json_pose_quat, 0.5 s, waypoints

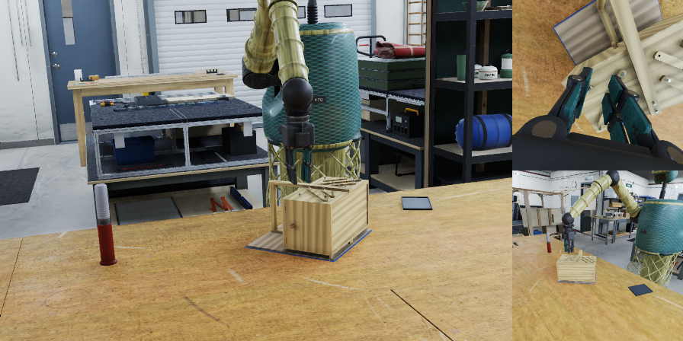R 869 -126 213, -1 0 -100, -26 97 0, 27. Base. Camera 2573 -239 626, -97 0 -22, 1 100 -5
{"arm": {"position": [0.869, -0.126, 0.213], "rotation": [0.007, 0.130, -0.992, 0.001], "gripper": 0.027}, "base": [0.000, 0.000, 0.000]}

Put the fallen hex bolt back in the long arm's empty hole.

{"arm": {"position": [0.866, -0.128, 0.199], "rotation": [0.008, -0.003, -1.000, -0.001]}}
